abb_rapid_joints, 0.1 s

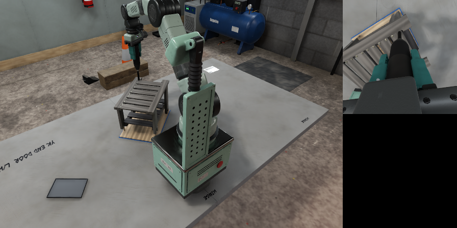R joints 10 38 4 71 -3 72 -26, 566 -107 1119, -1 0 -100, 34 -94 0, 37. Camera -491 473 1644, 63 -48 -61, -62 -79 -2
MoveAbsJ [9.8,37.6,3.8,70.6,-2.6,72.2,-25.7], vmax, fine, tool0;
g_MoveTo 36.9;

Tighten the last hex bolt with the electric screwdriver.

MoveAbsJ [9.8,37.6,3.8,71.2,-2.6,71.4,-25.7], vmax, fine, tool0;
g_MoveTo 27.2;
